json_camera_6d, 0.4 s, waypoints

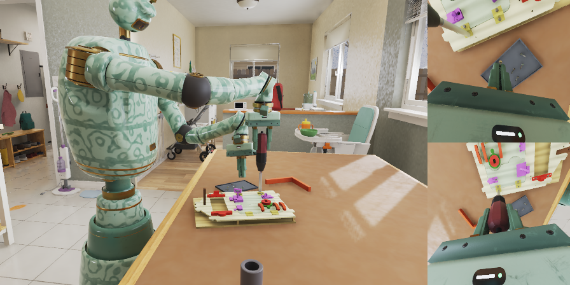R 168 13 982, 1 98 20, -99 3 -11, 34. L 112 126 1100, 4 99 -11, -88 8 47, 2. Base. Camera 410, 0 -98 -20
{"right": {"position": [0.168, 0.013, 0.982], "rotation": [0.117, 0.197, -0.973, -0.993, 0.029, -0.114], "gripper": 0.034}, "left": {"position": [0.112, 0.126, 1.100], "rotation": [-0.471, -0.076, -0.879, -0.881, 0.081, 0.466], "gripper": 0.002}, "base": [0.000, 0.000, 0.000]}

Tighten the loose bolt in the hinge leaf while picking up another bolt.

{"right": {"position": [0.168, 0.017, 0.983], "rotation": [0.125, 0.194, -0.973, -0.992, 0.018, -0.124], "gripper": 0.024}, "left": {"position": [0.117, 0.128, 1.065], "rotation": [-0.052, -0.532, -0.845, -0.991, 0.131, -0.022], "gripper": 0.000}, "base": [0.000, 0.000, 0.000]}
